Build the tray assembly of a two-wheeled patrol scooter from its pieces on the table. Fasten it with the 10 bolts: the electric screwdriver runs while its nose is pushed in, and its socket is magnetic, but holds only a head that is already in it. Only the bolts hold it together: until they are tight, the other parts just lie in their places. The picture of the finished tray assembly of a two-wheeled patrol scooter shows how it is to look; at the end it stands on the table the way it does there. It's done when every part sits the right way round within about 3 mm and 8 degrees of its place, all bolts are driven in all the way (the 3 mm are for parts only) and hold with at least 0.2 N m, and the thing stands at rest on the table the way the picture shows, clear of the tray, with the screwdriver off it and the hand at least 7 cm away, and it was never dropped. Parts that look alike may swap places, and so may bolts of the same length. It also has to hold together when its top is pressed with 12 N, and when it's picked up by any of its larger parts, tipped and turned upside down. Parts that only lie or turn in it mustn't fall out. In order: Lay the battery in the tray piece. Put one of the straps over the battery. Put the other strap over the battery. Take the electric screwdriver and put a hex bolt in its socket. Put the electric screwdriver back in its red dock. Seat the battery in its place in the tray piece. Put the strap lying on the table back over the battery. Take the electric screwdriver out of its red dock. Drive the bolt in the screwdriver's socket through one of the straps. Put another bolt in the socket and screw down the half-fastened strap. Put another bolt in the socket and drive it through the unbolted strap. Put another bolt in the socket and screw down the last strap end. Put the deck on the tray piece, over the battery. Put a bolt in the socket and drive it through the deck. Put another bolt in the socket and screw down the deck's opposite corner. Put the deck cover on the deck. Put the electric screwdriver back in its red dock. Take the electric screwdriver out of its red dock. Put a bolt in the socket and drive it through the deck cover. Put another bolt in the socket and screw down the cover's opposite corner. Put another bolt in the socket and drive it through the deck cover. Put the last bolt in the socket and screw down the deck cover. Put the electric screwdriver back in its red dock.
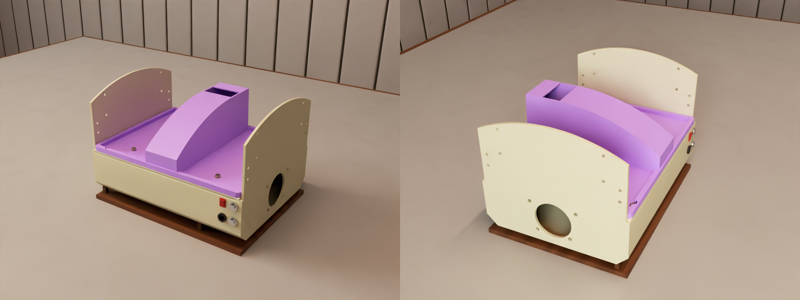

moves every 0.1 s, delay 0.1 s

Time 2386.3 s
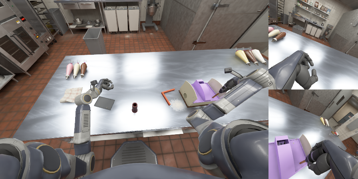C554 R653623340502600503571497570027t517527623i524569625m506569624r490543556l478541551e584618285 L460632354577555533540500408003t518466607i518440608m506456574r490459566l479461560e439636242

R499491499 L491517489496532518500
R499489500t502529489 L490517488498533519500
R499487499 L490517487501533519500
R499492498 L489518485504533518500
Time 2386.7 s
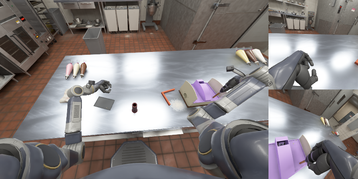C554 R653619339501600502571498570027t517527623i523570625m506569624r490543556l478541551e585616285 L456641347565576496493501400003t518466607i518440608m506456574r490459566l479461560e424631252

L491519484506533518500
L492519484508532518500e482489512
L492519484510533516500
L490519484512533514500
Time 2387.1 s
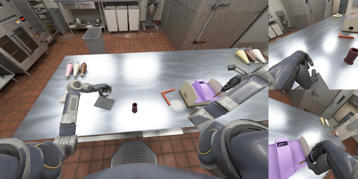C554 R653619339501600502571498570027t517527623i523570625m506569624r490543556l478541551e585616286 L451650340534592479445502417003t518466607i518440608m506456574r490459566l479461560e417627257

Rt501529489 L490520483514532513500
L489520482515532512500
L490518483515531509500
L492514486513525506500
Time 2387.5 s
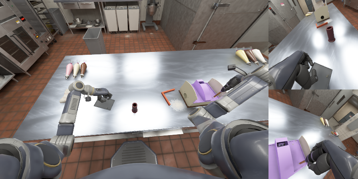C554 R653619339501600502571498570027t516527623i523569625m506569624r490543556l478541551e585616286 L446659333507599490411502454003t518466607i518440608m506456574r490459566l479461560e416627255

L494510490509517503500
L496505495505508501500
L498501498
L500499499500500500500
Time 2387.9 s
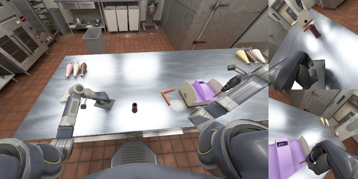C554 R653619339501600502571498570027t516527623i523569625m506569624r490543556l478541551e585616286 L443663331502600501404502474003t518466607i518440608m506456574r490459566l479461560e416628252

hold
L499500499
L499500499
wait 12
Rt501529489
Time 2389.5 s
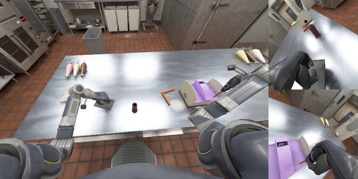C554 R653619339501600502571498570027t516527623i523569625m506569624r490543556l478541551e585616286 L443663331502600500404502474003t518466607i518440608m506456574r490459566l479461560e416628253

hold
hold
L500501496
Rt503529489 L500503493t500499500i500502500
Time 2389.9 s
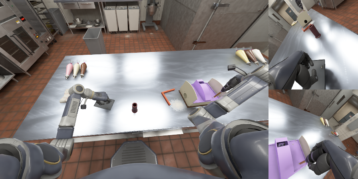C554 R653619339501600502571498570027t515527623i523569625m506569624r490543556l478541551e585616286 L444663330502600500404502474003t518466607i518440608m506456574r490459566l479461560e417628252

L501505489t500499499i500501499
L502508486t500497499i500503499m500500498r500500498l500500498
L502509486t500497498m500500497r500500497l501500497e506505488
L502508488t500497499i500503499m500500497r500500497
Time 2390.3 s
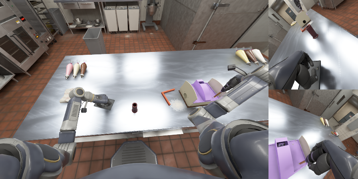C554 R653619339501600502571498570027t515527623i523569625m506569624r490543556l478541551e585616286 L445666325502600501404502474000t518464605i518442607m506457572r490459564l479461558e420630247

L502508491t500498499i500502499m500500497r500500497l501499497
L501508494t500498500m500500497r500500497
L500507496i500501500m500500497r500500497l500500498
L499505498i500501500m500500497r500500497l500500498
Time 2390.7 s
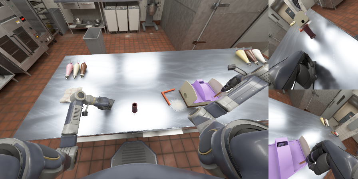C554 R653619339501600502571498570027t515527623i523569625m506569624r490543556l478541551e585616286 L445670323502600501404502474000t518461605i519444606m506456568r490459560l479460555e423632244

L498503501t500499500i500502500m500500497r500499498l500500498
L498501503t500498500r500499498l500499498
L499500504i500502500m500499498r500499499
L499501504r500499499l500499499
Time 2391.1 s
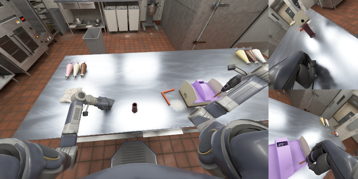C554 R653619339501600502571498570027t515527623i523569625m506569624r490543556l478541551e585616286 L445671324502600500404502474000t518460605i519446606m506456565r490459558l479459552e422631245

L498501504t500498500i500502500
L498500505
L498500505t500498499
L497500505t500498499i500502499
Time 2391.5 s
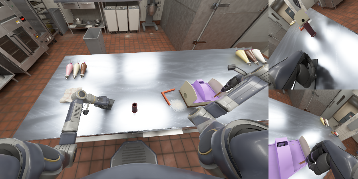C554 R653619339501600502571498570027t515527623i523569625m506569624r490543556l478541551e585616286 L445671327502600500404502474000t518459605i519447607m506455564r490458557l478459552e420630248

L496500506
L497500508t500498499
Rt504529489 L497500508
L497500506
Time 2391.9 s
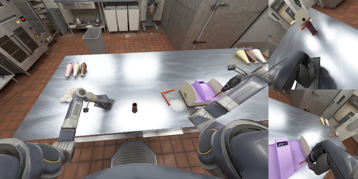C554 R653619339501600502571498570027t515527623i523569625m506569624r490543556l478541551e585616286 L443672330502600500404502474000t518459605i519447607m506456564r490458557l478459552e418629251

L498500503
Rt502529489 L499500501
hold
hold
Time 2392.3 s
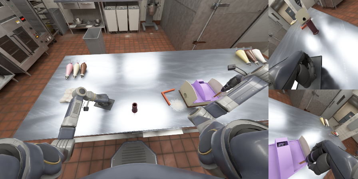C554 R653619339501600502571498570027t516527623i523569625m506569624r490543556l478541551e585616286 L443672331502600500404502474000t518459605i519447606m506456564r490458557l478459552e417628252

hold
hold
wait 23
Rt501529489
hold
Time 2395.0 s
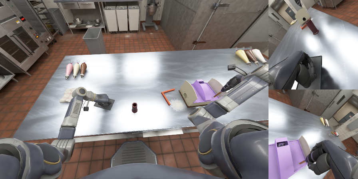C554 R653619339501600502571498570027t516527623i523569625m506569624r490543556l478541551e585616286 L443672331502600501404502474000t518459605i519447606m506456564r490458557l478459552e417628252

hold
hold
Rt503529489
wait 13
Rt504529489 L499497499
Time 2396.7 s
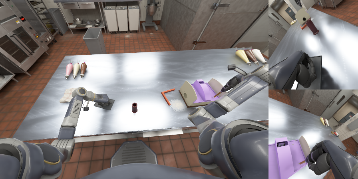C554 R653619339501600502571498570027t515527623i523569625m506569624r490543556l478541551e585616286 L443672331502600501404502474000t518459605i519447606m506456564r490458557l478459552e417628252

L498490498501499500500t500501500i500499500m500500502r500501502l501500501
L498484498505496502500t500505501i499495501m500501507r500501504l501502505
L497481503512491504500t500507501i499493501m500501505r500502505l500501504
L497481506516488505500m500500503r500502504l500501503
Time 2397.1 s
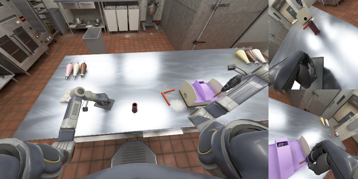C554 R653619339501600502571498570027t516527623i523569625m506569624r490543556l478541551e585616286 L442666332498600510406502467000t518463606i518442607m506457570r490459561l479460556e420630247

L498488504510493504500m500500502r500501503l500500502
Rt502529489 L499496501m500500502r500500502
L499500500500500500500m500500502r500500502l500500502
Lm500500502r500500502l500500502
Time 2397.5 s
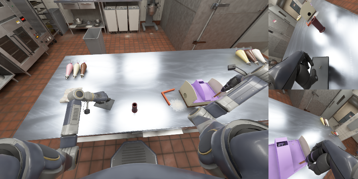C554 R653619339501600502571498570027t516527623i523569625m506569624r490543556l478541551e585616286 L442663334494598518408501461003t518466606i518440608m506457572r490460565l479460558e423632245

Lm500500502r500499501l500501502
Lm500500502
hold
hold
hold
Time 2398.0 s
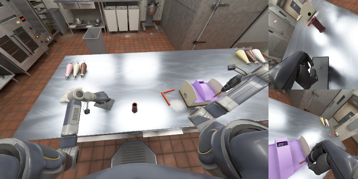C554 R653619339501600502571498570027t516527623i523569625m506569624r490543556l478541551e585616286 L442663334494598518408502461003t518466606i518439608m507457574r490460566l479461560e424632244

hold
hold
hold
hold
Ri499485495
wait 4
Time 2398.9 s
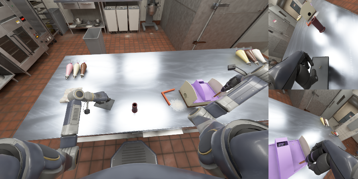C554 R653619339501600502571498570027t516527623i524569625m506569624r490543556l478541551e585616286 L442663334494598518408502461003t518466606i518439608m507457574r490460566l479461560e424632244

hold
L500501498501498500500
L501506497501493500500
L503511496500489500500
L505514495500487500500
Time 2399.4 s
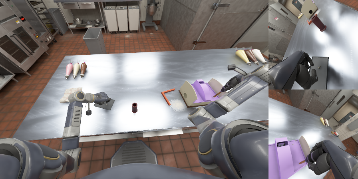C554 R653619339501600502571498570027t516527623i524569625m506569624r490543556l478541551e585616286 L443665333492598518412502452003t518466606i518439608m507457574r490460566l479461560e429634241

L504514495501488500500
L502512496500493500500
L500510498
L499508500
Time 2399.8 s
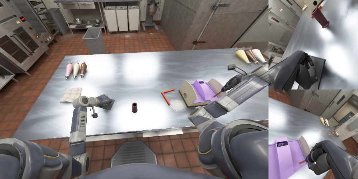C554 R653619339501600502571498570027t516527623i524569625m506569624r490543556l478541551e585616286 L444671332490598517418502442003t518466606i518439608m507457574r490460566l479461560e437636237

L498505500
hold
Li500500501
hold
Lt500501501
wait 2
Lt500496500i500504501
hold
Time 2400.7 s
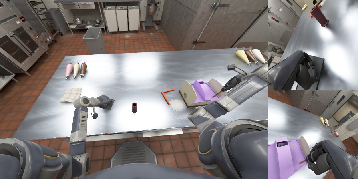C554 R653619340501600502571498570027t516527623i524569625m506569624r490543556l478541551e585616286 L444672333491598517418502443002t518466606i518440607m507457574r490460566l479461560e437636238

Li500504500
Lt500498500i501504500
Li501504500
L499499498t500499500i500504501
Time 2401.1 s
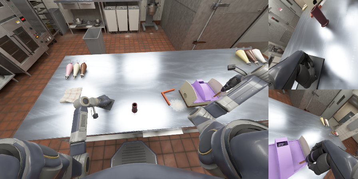C554 R653619340501600502571498570027t516527623i524569625m506569624r490543556l478541551e585616286 L444672333491598517418502442000t518462606i519445607m507457574r490460566l479461560e437636237

L499499498500500500500t500497500i500503501
L499502499t500496500
Lt500500499
Lt500498498i500503498m500500498r500500499l500499498
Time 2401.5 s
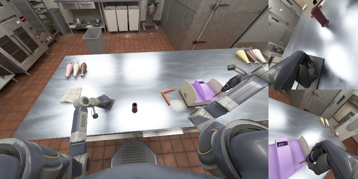C554 R653619340501600503571498570027t516527623i524569625m506569624r490543556l478541551e585616286 L444672332490598517418502442000t518461607i519448608m507457574r490460566l479461560e437636237

Lt500497498m500500497r500500497l501500497
Lm500500497l501500497
Lm500500497r500500497l501500497
Lm500500497r500500497
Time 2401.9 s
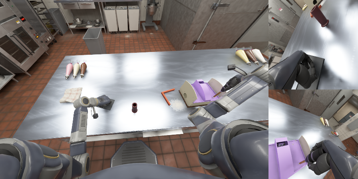C554 R653619340501600502571498570027t516527623i524569625m506569624r490543556l478541551e585616286 L444672332491598517418502442000t517461606i519448607m507457571r490460563l479461557e437636237

Lm500500497l500500498
L499500499m500500497r500500497l500500498
Rt503529489 L499496499m500500497
L499492499t501496498r499499498l500499498
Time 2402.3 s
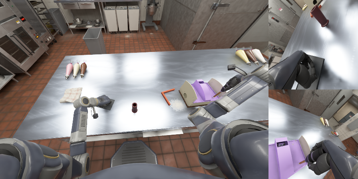C554 R653619340501600502571498570027t516527623i524569625m506569624r490543556l478541551e585616286 L444672332490598517418502442000t517461606i519448607m507456567r491460560l479461554e437636238

L500490498m500499498
L500491498l500499499
Lr500499499l500499499
hold
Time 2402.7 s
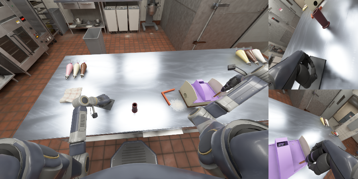C554 R653619339501600502571498570027t516527623i524569625m506569624r490543556l478541551e585616286 L444668332490598517418502443000t518461606i519448607m507456565r490459558l479460553e436635238

Li501504499r500499499
hold
hold
Li500503498
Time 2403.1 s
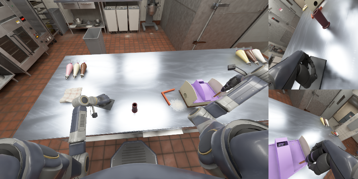C554 R653619339501600502571498570027t516527623i524569625m506569624r490543556l478541551e585616286 L444668332490598517418502443000t518461606i520448608m507455565r490458557l478459552e436635238

hold
hold
hold
hold
